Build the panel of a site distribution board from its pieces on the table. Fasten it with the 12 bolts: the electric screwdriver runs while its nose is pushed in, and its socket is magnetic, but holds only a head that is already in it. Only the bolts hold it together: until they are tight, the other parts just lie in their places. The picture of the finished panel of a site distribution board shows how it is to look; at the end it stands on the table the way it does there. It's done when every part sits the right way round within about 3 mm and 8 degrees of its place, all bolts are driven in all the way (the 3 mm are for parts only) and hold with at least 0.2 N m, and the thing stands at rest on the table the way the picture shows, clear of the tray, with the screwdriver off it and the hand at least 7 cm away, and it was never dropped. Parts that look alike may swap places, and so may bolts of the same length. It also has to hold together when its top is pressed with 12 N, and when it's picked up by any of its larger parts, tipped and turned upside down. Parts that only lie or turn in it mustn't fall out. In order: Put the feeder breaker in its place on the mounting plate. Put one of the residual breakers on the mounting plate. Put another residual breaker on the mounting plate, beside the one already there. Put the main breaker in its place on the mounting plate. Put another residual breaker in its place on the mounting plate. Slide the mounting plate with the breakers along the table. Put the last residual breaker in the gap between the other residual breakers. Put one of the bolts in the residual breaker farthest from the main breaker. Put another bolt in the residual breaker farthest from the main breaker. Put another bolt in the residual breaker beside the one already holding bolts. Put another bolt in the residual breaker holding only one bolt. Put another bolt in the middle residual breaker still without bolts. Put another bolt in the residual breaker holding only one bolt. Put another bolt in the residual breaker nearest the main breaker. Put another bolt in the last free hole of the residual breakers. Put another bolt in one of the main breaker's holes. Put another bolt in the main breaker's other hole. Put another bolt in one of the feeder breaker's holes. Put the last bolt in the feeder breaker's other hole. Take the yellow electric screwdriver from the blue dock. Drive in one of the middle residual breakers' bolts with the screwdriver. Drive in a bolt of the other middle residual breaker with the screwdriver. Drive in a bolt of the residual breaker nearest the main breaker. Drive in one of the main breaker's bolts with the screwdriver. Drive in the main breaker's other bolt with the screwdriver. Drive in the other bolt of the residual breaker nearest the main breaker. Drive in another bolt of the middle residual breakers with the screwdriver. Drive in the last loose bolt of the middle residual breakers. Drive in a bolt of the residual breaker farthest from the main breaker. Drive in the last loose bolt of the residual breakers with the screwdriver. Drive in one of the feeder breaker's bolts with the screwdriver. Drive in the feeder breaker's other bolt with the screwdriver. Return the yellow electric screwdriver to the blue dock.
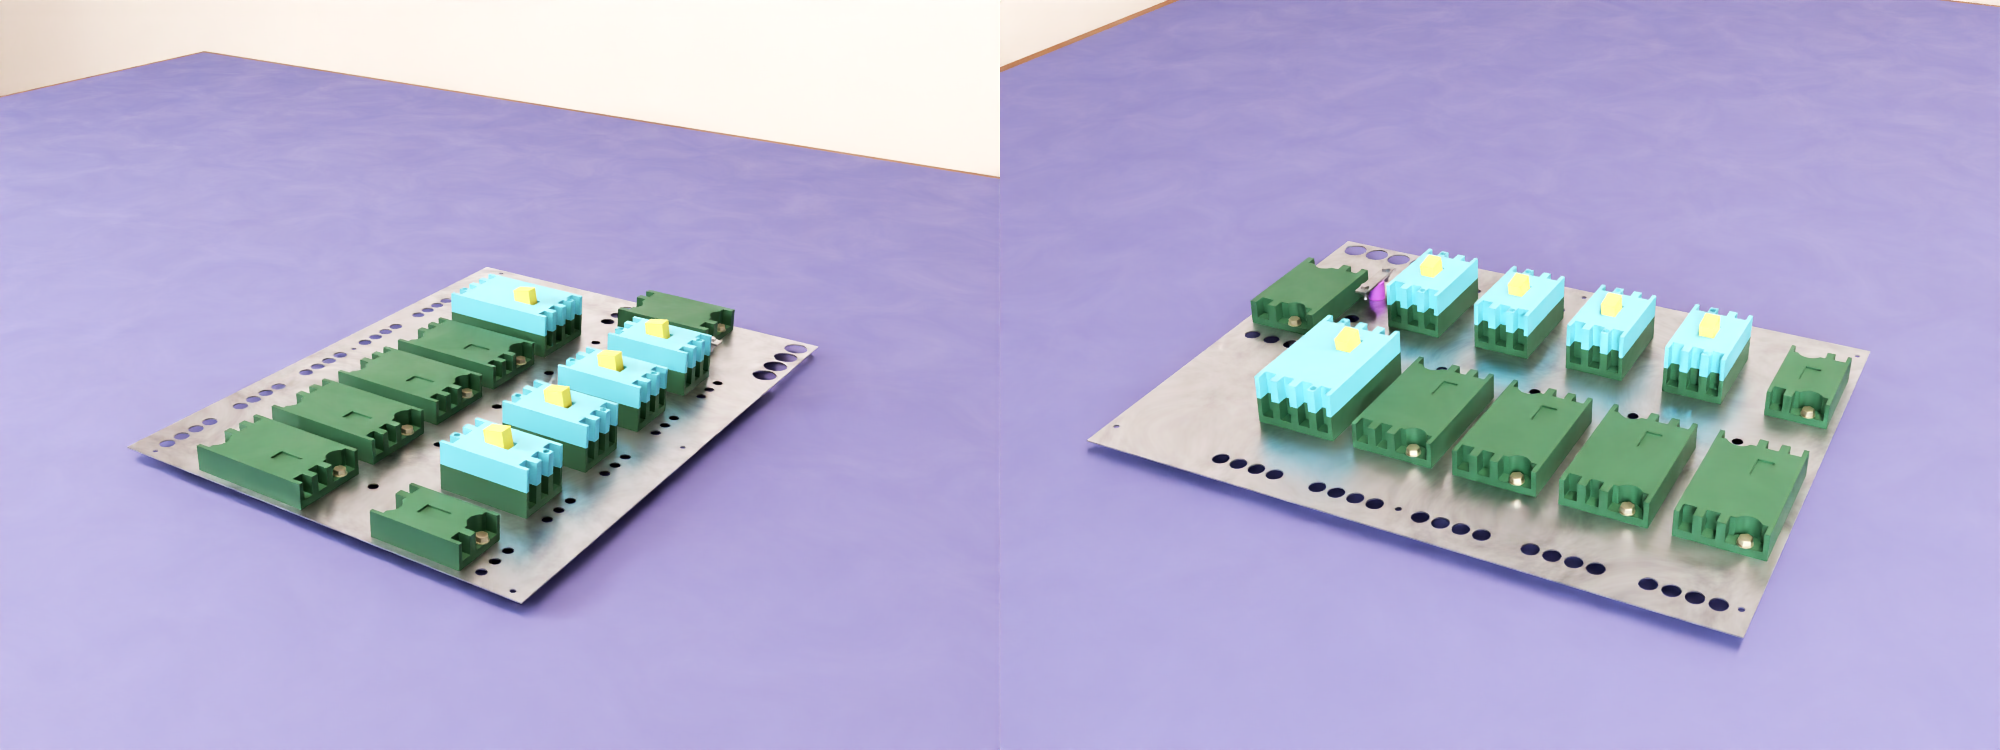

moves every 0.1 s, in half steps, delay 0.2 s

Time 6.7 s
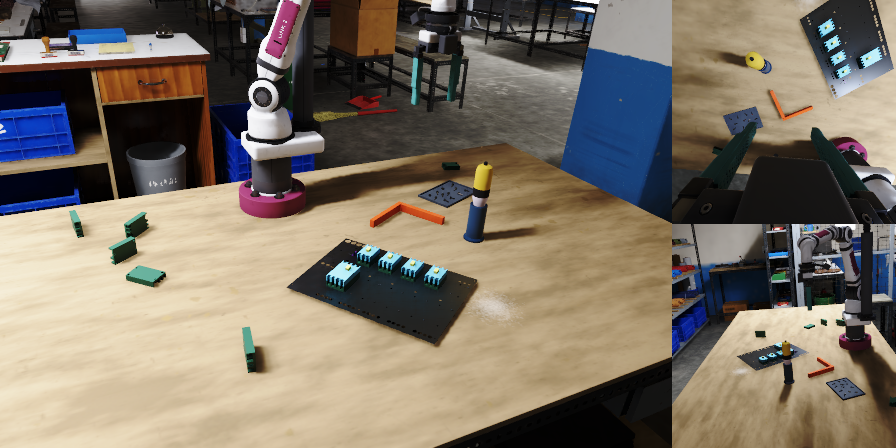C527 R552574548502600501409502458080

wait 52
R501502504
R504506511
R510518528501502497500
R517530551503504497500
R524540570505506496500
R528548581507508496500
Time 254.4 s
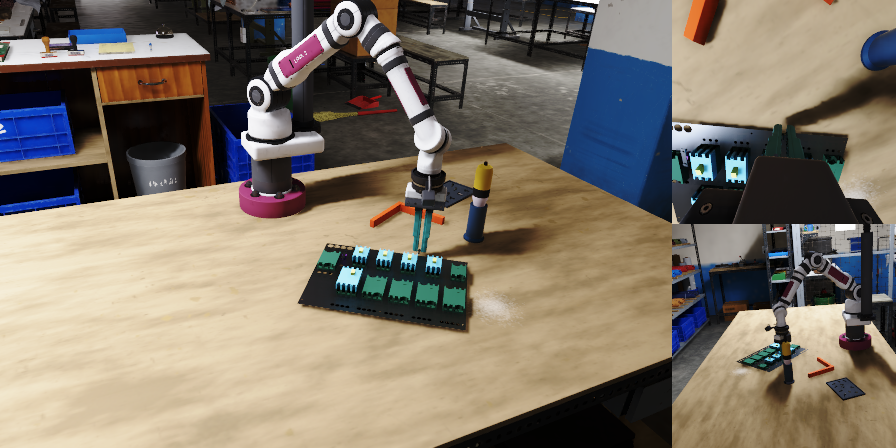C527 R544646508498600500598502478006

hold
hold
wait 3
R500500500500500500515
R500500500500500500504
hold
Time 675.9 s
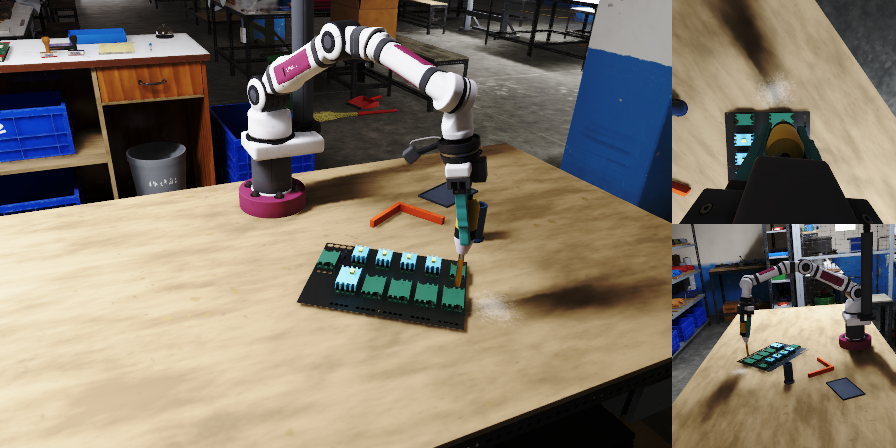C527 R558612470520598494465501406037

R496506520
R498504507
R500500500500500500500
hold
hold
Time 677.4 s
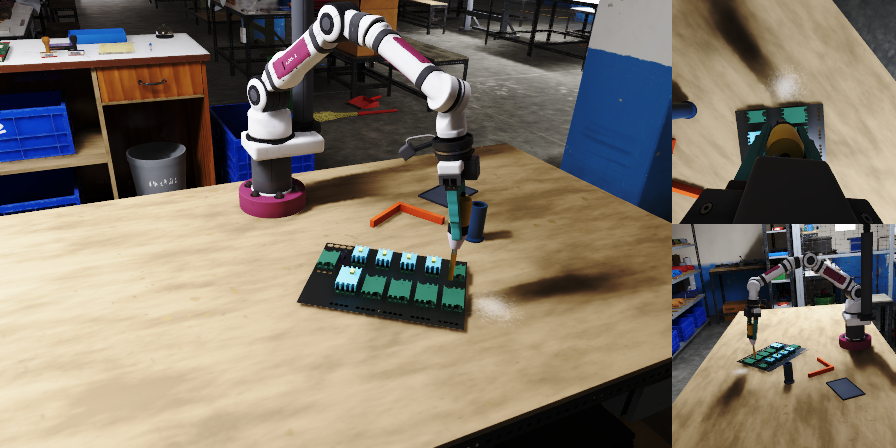C527 R558614473519598494462502408037

R501510502
R500510500
R499510498
R499510498
R500510500
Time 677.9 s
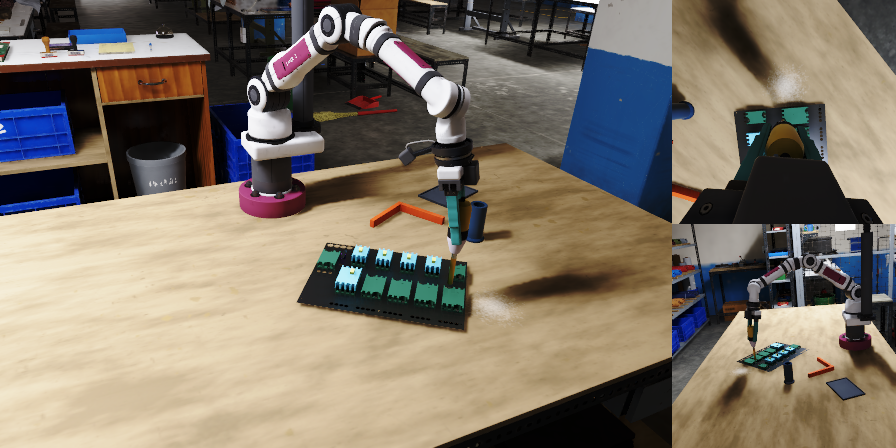C527 R558617473519598494462502408037

R500508500
R501506502
R501506502
R501508502
R500508500
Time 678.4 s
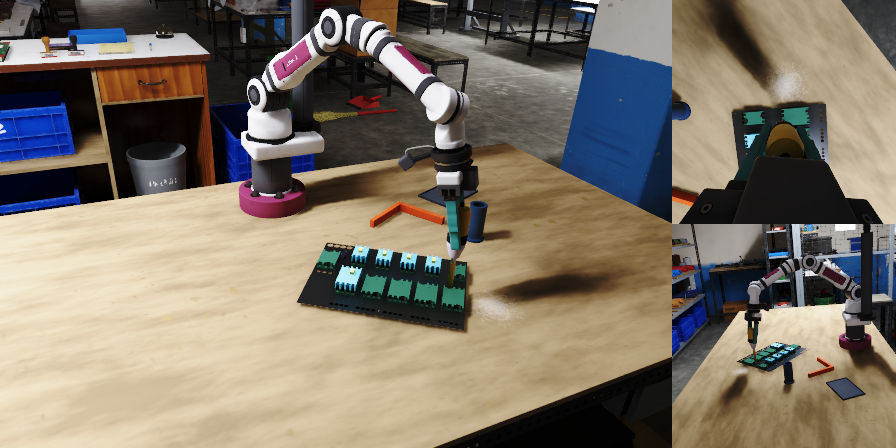C527 R558619473519598494462501408037

R500508500
hold
R501508502
hold
hold
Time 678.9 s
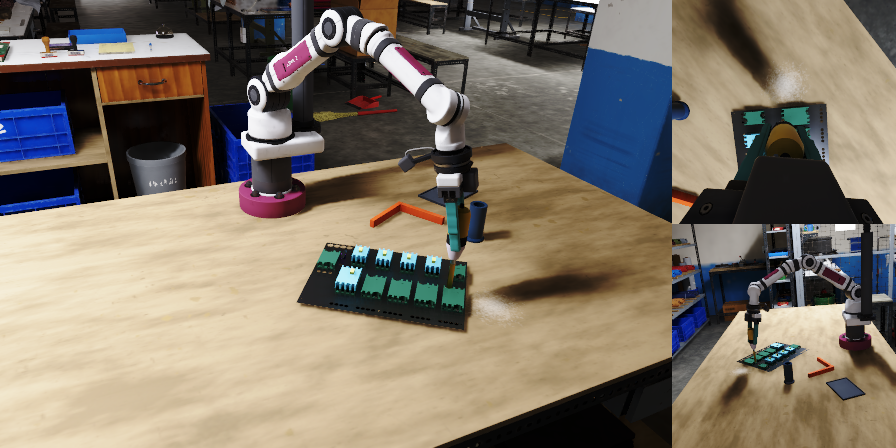C527 R558620473519598494462501408037

R501506502
R500508500
hold
hold
hold
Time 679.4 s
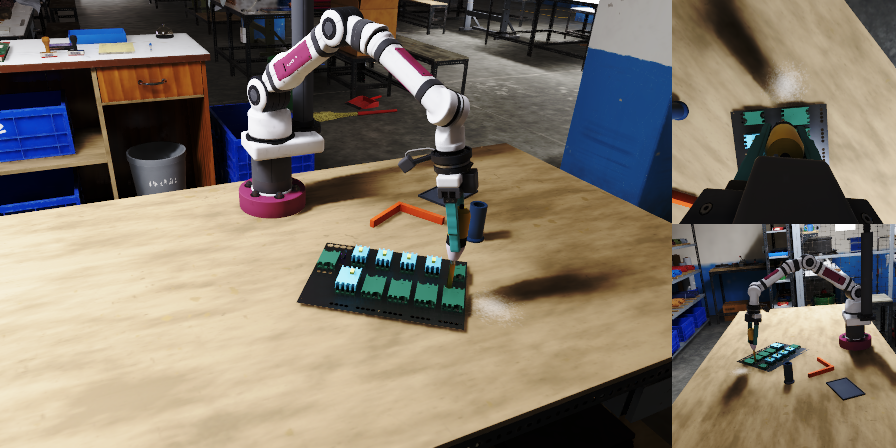C527 R558620473519598494462502408037

hold
hold
R500508500
hold
hold
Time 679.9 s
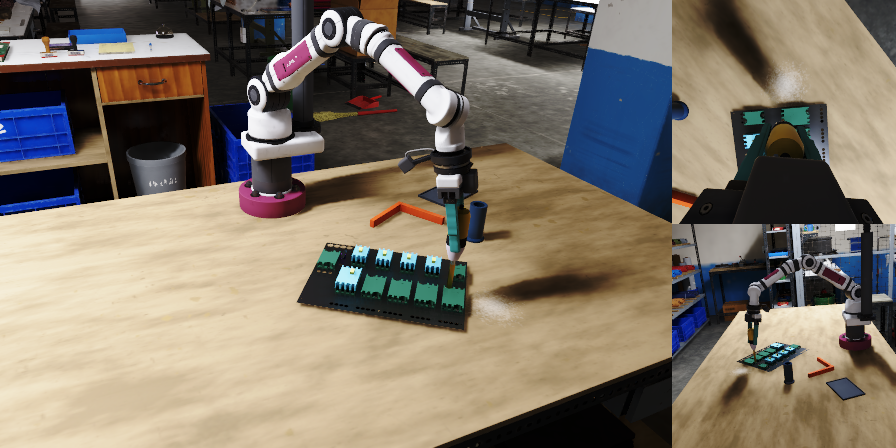C527 R558621473519598494462502408037

hold
hold
hold
R500508500
hold
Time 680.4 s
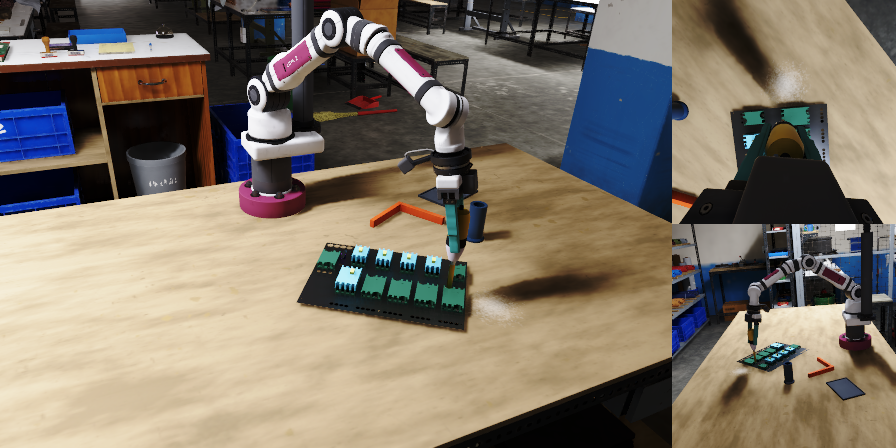C527 R558621473519598494462502408037

hold
hold
hold
R503508501
hold
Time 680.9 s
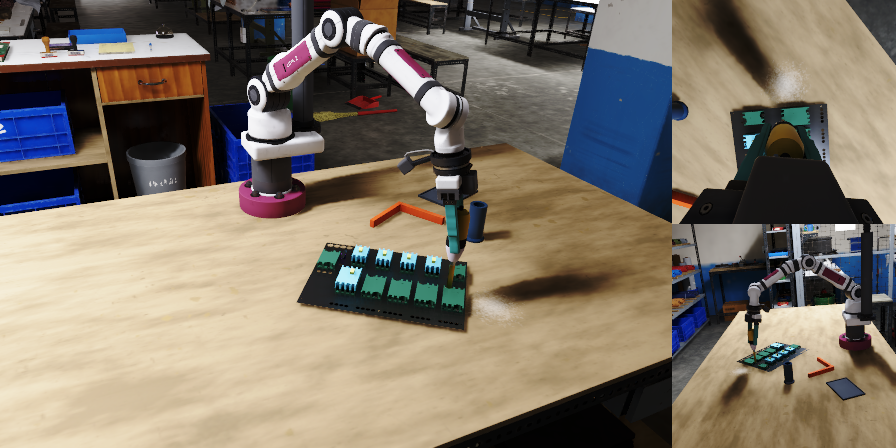C527 R558621473519598494462502408037

hold
hold
hold
hold
R500508500
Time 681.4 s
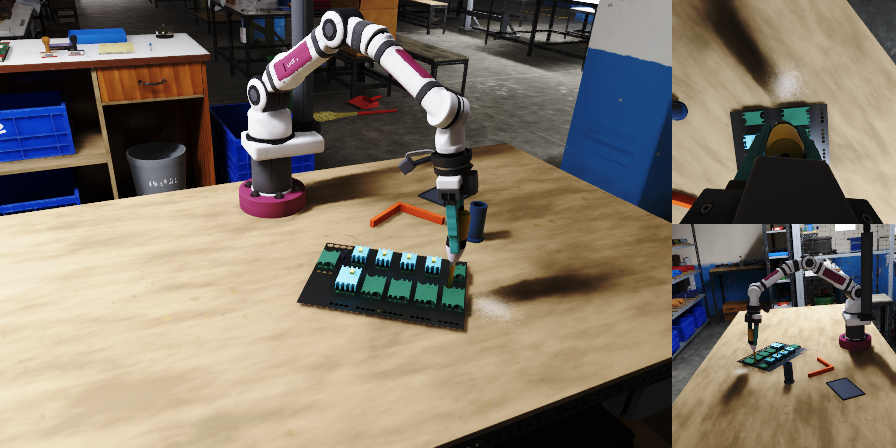C527 R558621473519598494462501408037

hold
hold
hold
hold
hold
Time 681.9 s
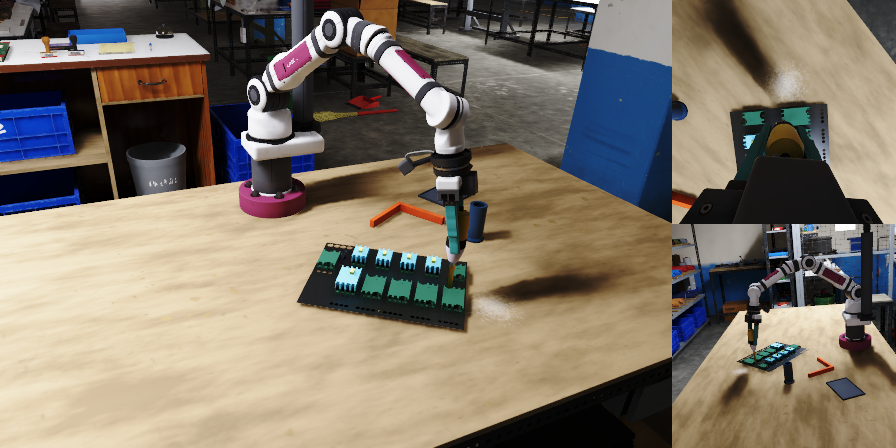C527 R558621473519598494462502408037

hold
hold
hold
hold
hold
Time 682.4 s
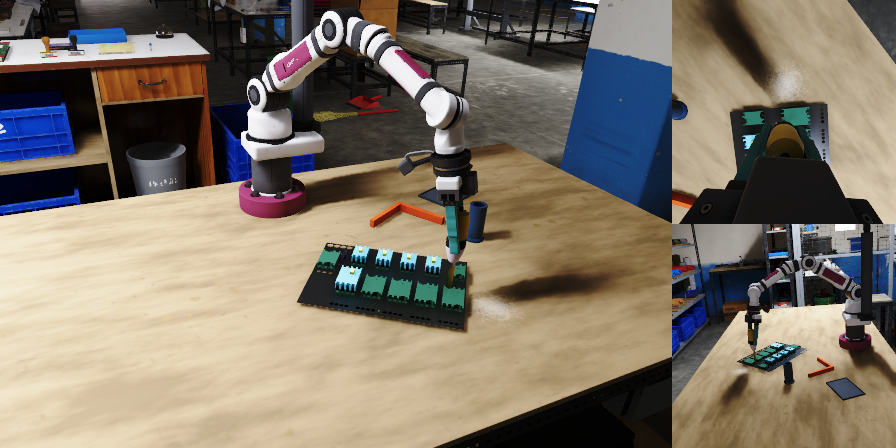C527 R558621473519598494462502408037

R502504499
R502470499499488498500
R503426501499474498500
R504430507500480500500
R509472514
R519500525500508500500
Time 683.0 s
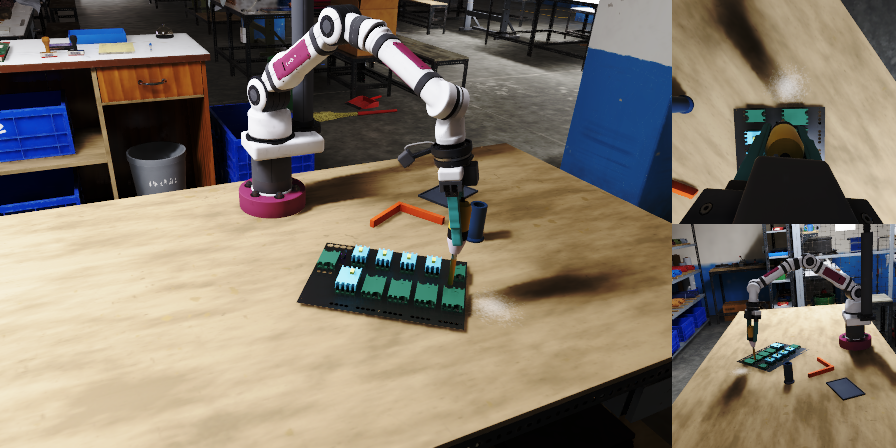C527 R558612473520598496472502404037

R525508538500516500500
R526510540500516500500
R522512533500512500500
R515508518500508500500
R507504508
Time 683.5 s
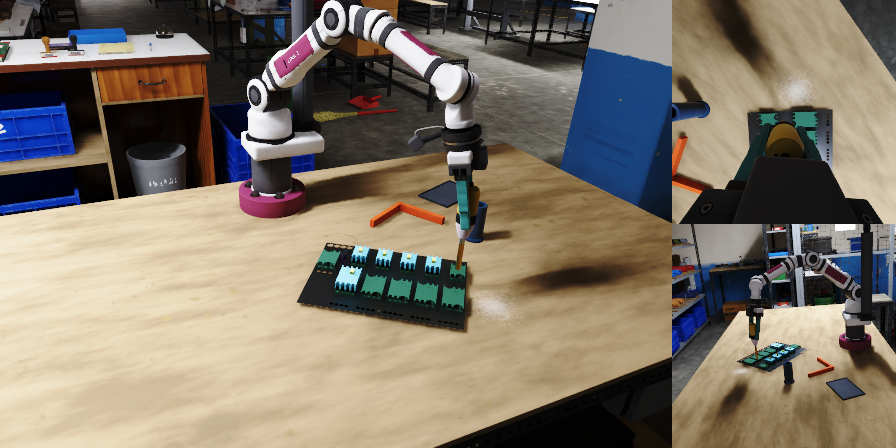C527 R564613482519598494464501407037

R501502502
hold
hold
hold
hold
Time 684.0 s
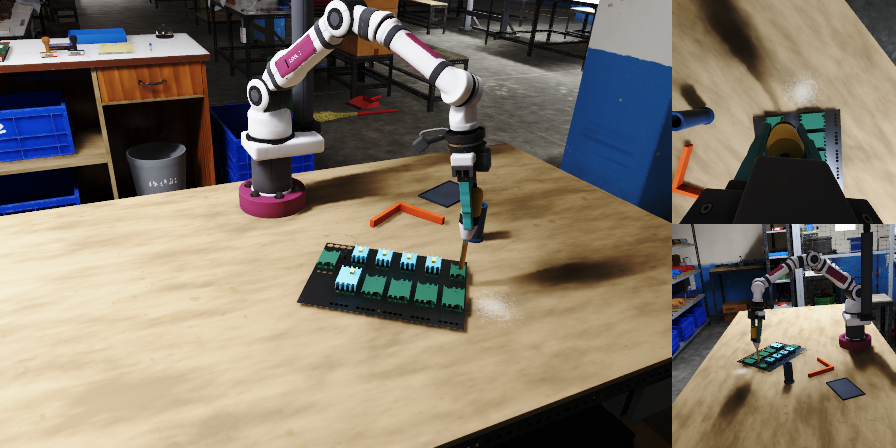C527 R565614483519598494462501408037

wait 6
R500500500
R500504500
R500508500
R500510500
R500510500
R498510501
R498510501
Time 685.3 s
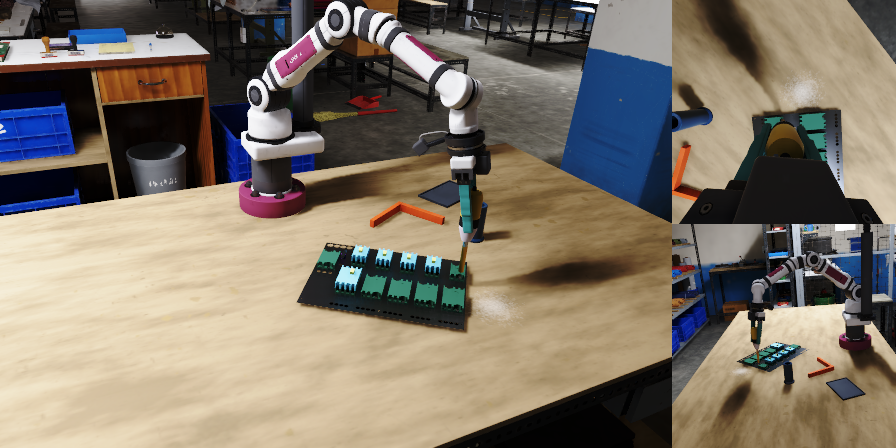C527 R565616483519598494462501408037

R500510500
R500508500
R500506500
R500506500
R499504498
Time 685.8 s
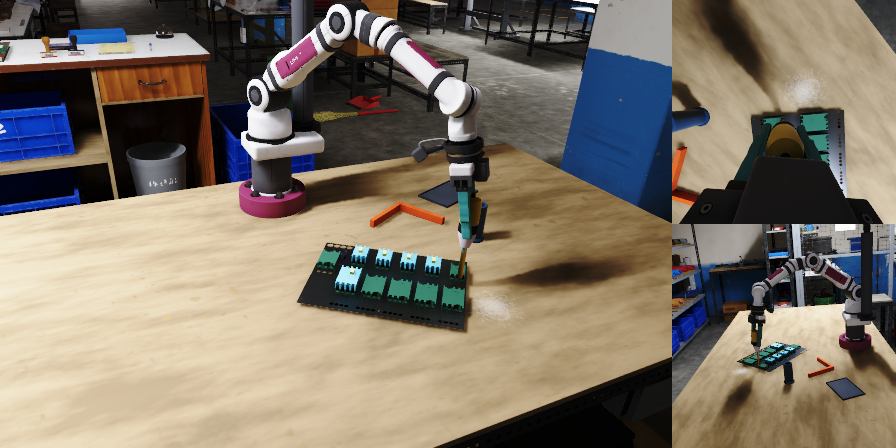C527 R565619483519598494462502408037

R499506498
R500506500
R500506500
hold
R500506500
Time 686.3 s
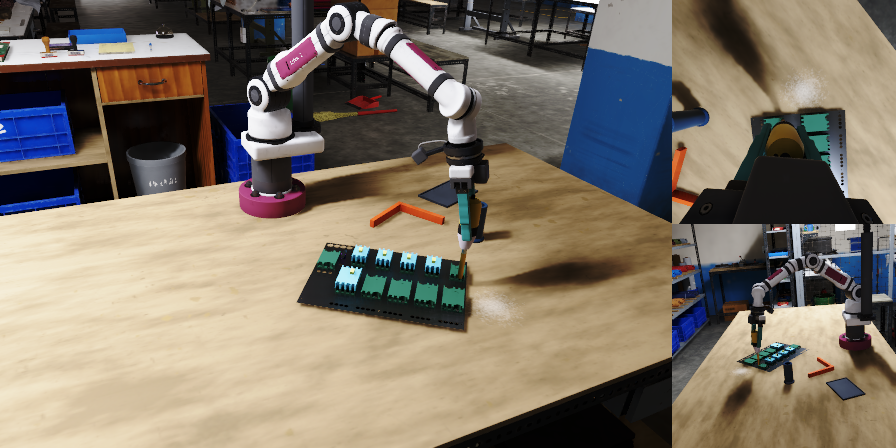C527 R565620483519598494462502408037

hold
R500508500
hold
hold
hold
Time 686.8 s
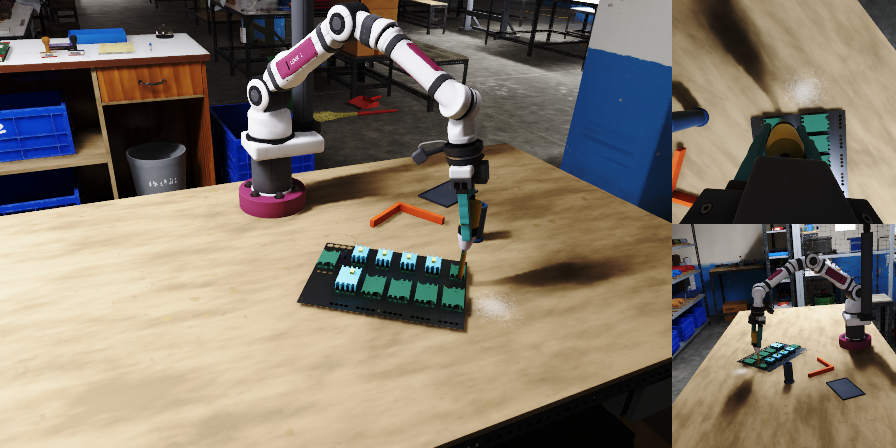C527 R565620483519598494462502408037

R500508500
hold
hold
hold
hold
